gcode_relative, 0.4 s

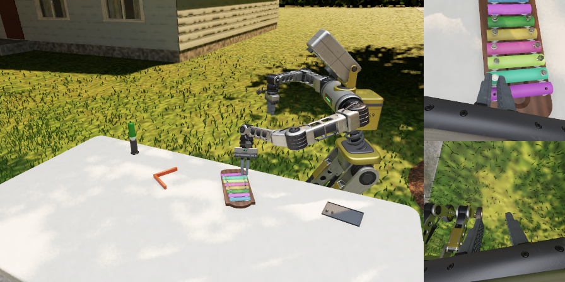R 348 -330 153, 1 0 -100, 31 -95 0, 40. L 531 217 40, 6 51 -86, 98 -17 -4, 11. Base. Camera 605 1526 835, 6 -90 -43, -100 -6 -2

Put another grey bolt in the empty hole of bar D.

T2 G91 G1 X-0.1 Y0.6 Z-2.6 A0.0 B0.0 C0.0 S8.2
